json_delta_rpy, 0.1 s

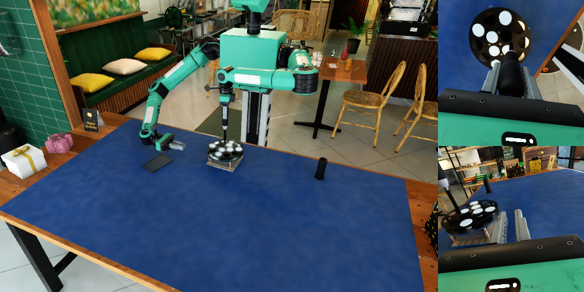R 597 -170 140, -1 100 -3, 100 1 0, 14. L 410 -14 263, 1 0 -100, -97 -26 -1, 35. Base. Camera 1598 478 915, -76 -34 -55, -40 91 0

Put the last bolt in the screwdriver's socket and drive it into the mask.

{"right": {"position": {"x": 0.4, "y": -11.5, "z": 7.2}}, "left": {"position": {"x": 0.3, "y": 0.7, "z": -1.0}, "grip": 0.00}}
